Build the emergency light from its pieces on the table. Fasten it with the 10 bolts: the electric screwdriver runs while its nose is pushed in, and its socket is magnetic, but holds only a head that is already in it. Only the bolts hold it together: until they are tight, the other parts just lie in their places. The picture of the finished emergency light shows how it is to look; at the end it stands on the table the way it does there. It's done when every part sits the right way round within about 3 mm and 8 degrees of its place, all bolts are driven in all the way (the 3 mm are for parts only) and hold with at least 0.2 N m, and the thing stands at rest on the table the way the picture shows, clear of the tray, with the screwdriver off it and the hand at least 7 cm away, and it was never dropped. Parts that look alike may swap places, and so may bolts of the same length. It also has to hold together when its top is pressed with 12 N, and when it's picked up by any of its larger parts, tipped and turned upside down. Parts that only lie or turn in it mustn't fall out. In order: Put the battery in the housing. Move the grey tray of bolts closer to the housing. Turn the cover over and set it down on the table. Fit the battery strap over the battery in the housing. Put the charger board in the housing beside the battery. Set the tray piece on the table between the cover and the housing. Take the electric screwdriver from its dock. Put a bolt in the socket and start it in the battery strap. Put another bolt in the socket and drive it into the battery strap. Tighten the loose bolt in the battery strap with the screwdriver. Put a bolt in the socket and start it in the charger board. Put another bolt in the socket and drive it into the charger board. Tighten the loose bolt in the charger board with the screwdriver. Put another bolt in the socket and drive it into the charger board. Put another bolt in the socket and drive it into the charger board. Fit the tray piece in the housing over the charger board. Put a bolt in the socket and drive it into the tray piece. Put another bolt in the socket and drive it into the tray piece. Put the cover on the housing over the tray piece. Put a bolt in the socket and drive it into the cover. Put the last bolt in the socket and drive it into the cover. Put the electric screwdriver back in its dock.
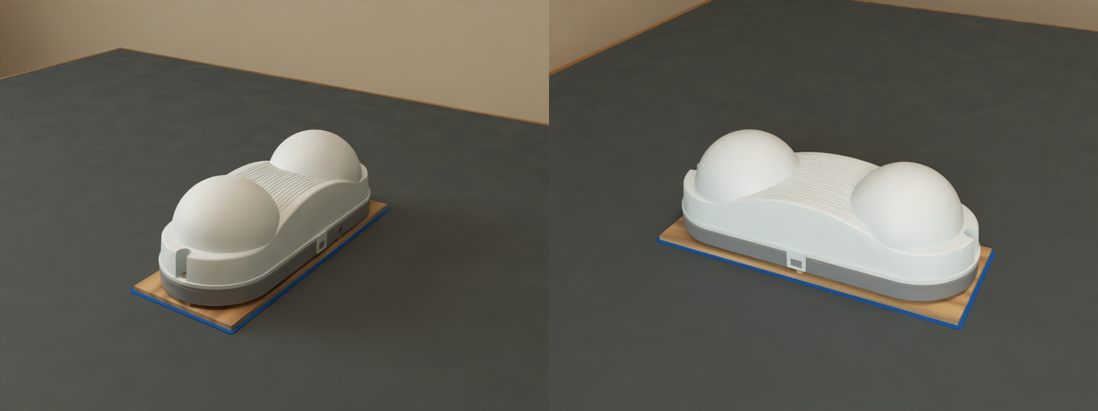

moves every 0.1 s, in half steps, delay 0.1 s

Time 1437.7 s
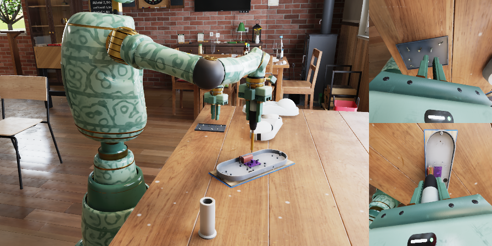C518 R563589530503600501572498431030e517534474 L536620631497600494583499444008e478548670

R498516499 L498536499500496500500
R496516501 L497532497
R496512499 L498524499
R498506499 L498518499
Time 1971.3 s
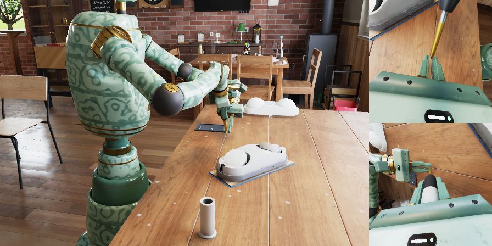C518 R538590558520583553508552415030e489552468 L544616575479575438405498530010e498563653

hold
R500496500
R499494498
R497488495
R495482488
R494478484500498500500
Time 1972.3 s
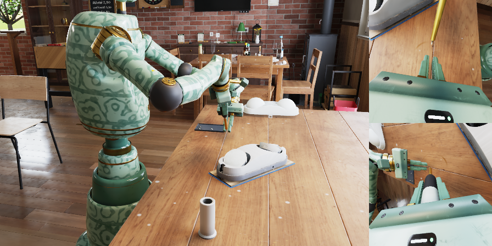C518 R538585550518586549513547413030e488547465 L544615576479575438405498530010e498563654

R518482435473478499500 L495490540514484502500
R521482431471476500500 L489498547518478503500
R521482431471476500500 L486504550522476504500
R521482433471476500500 L487506553524474505500
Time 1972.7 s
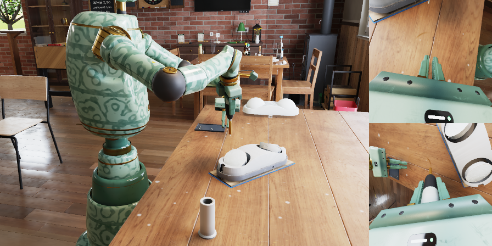C518 R542581536511594534528530409030e490539464 L543614585486582444401494516010e496561663

R521482433471476500500 L490506551524472503521
R519484433469476500500 L488508551524472503500
R518486435471478498500 L488506551524474503500
R516492444477482500500 L487506553524474505500
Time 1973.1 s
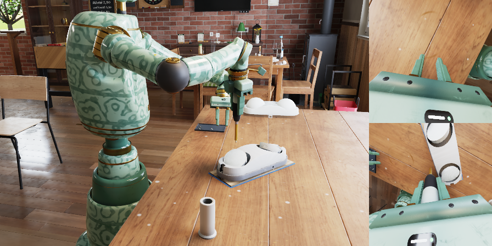C518 R547578520506599512546508411030e493532464 L541615597495591460401491491031e494557674

R512498458481486501500 L485506554524474505500
R507504475 L485506554524472503500
R503506490496496499500 L485504552524472503500
R499504496 L484504550524474505500
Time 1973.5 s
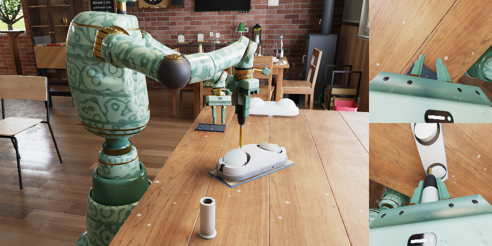C518 R549578514505600504551501414030e494531464 L538617607499597474404492472031e493554679

L484502551524474505500
R500498500 L484502551522474502500
L484504550522476502500
L488502536518482503500
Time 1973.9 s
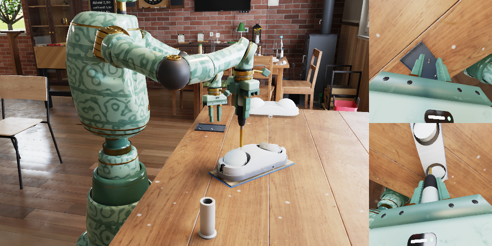C518 R549579514506600504552501414030e494532464 L535618618501600490412496453031e492551683

L492500523512488503500
L495500511506494502500
hold
hold
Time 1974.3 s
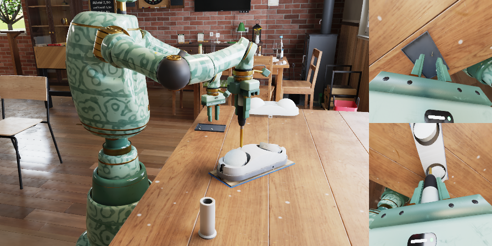C518 R549579514506600504552501414030e494532464 L534618623500600498416499446031e492549684

hold
hold
hold
hold
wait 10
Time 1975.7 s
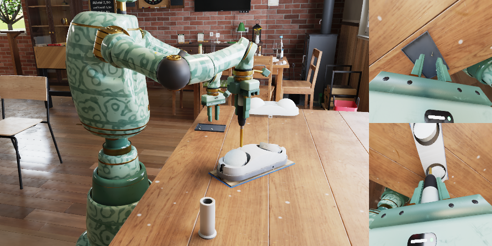C518 R549579514506600504552501414030e494532464 L534618623500600498416499446031e492549684

hold
hold
hold
hold
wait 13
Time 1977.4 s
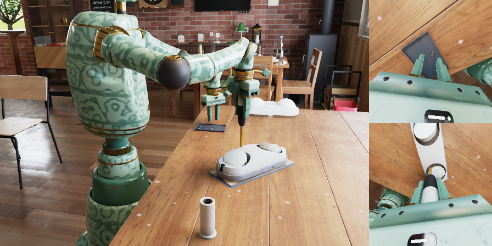C518 R549579514506600504552501414030e494532464 L534618623500600498416499446031e492549684

hold
hold
hold
hold
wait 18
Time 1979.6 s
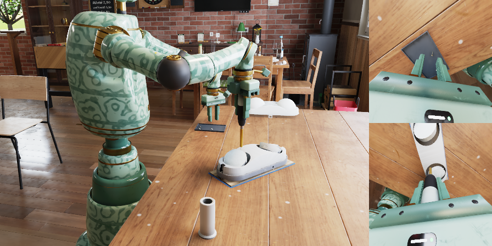C518 R549579514506600504552501414030e494532464 L534618623500600498416499446031e492549684

hold
hold
hold
hold
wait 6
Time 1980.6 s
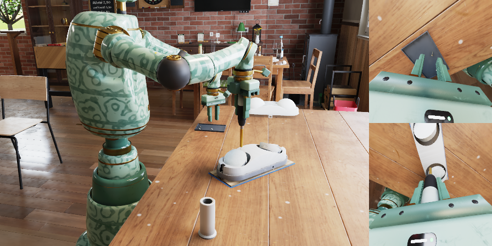C518 R549579514506600504552501414030e494532464 L534618623500600498416499446031e492549684

hold
hold
hold
hold
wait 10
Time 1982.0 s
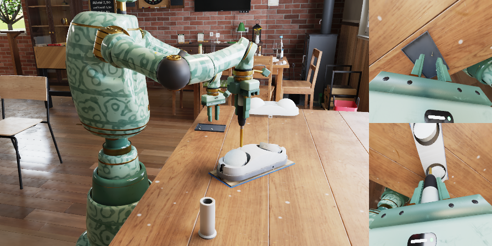C518 R549579514506600504552501414030e494532464 L534618623500600498416499446031e492549684

hold
hold
hold
hold
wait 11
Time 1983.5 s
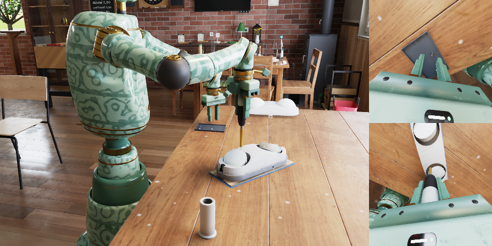C518 R549579514506600504552501414030e494532464 L534618623500600498416499446031e492549684

hold
hold
hold
hold
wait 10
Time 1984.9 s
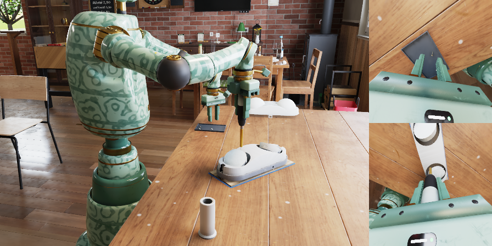C518 R549579514506600504552501414030e494532464 L534618623500600498416499446031e492549684

hold
hold
hold
hold
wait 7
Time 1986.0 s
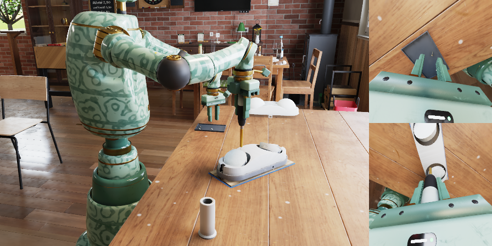C518 R549579514506600504552501414030e494532464 L534618623500600498416499446031e492549684

hold
hold
hold
hold
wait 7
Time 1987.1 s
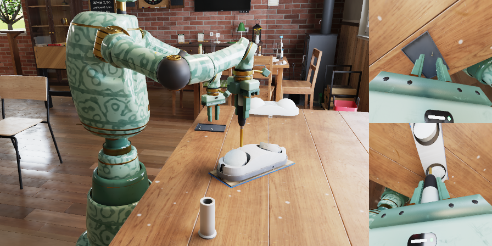C518 R549579514506600504552501414030e494532464 L534618623500600498416499446031e492549684

hold
hold
hold
hold
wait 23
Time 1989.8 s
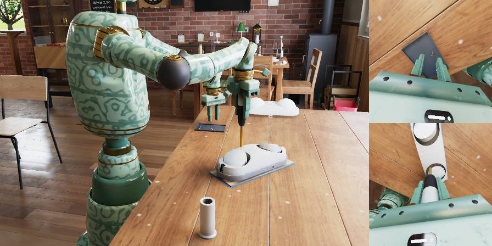C518 R549579514506600504552501414030e494532464 L534618623500600498416499446031e492549684

hold
hold
hold
hold
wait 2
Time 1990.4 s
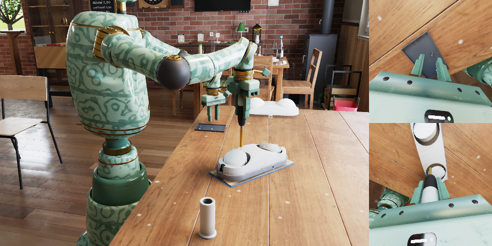C518 R549579514506600504552501414030e494532464 L534618623500600498416499446031e492549684

hold
hold
hold
hold
hold
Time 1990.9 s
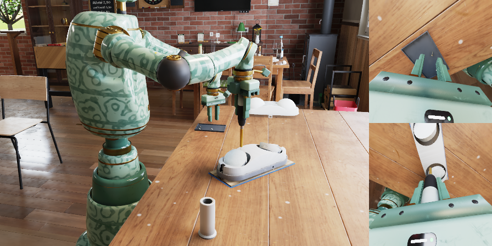C518 R549579514506600504552501414030e494532464 L534618623500600498416499446031e492549684

hold
hold
hold
hold
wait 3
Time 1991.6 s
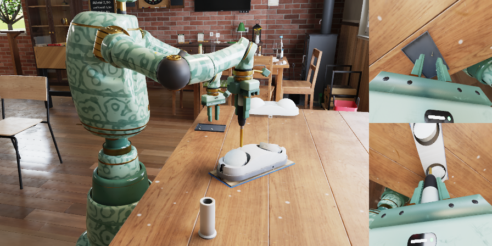C518 R549579514506600504552501414030e494532464 L534618623500600498416499446031e492549684

hold
hold
hold
hold
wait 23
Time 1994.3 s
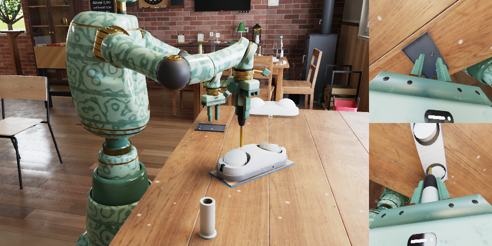C518 R549579514506600504552501414030e494532464 L534618623500600498416499446031e492549684

hold
hold
hold
hold
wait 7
